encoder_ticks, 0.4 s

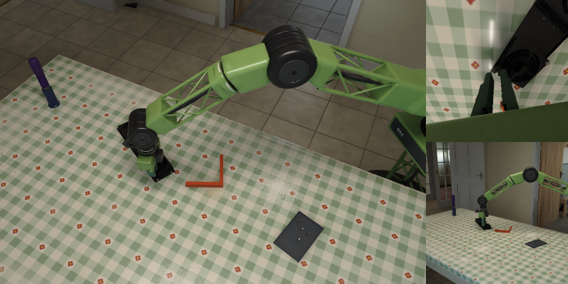R joints 8 63 62 0 56 -165, 1090 -147 34, -1 0 -100, -39 -92 0, 15. Torso joints 605. Base. Camera 1068 584 1084, -16 -60 -78, -97 25 0
2141,2763,2749,2048,2681,170,15,605,0,0,2048

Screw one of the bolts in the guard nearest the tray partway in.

2141,2768,2748,2048,2677,170,10,605,0,0,2048
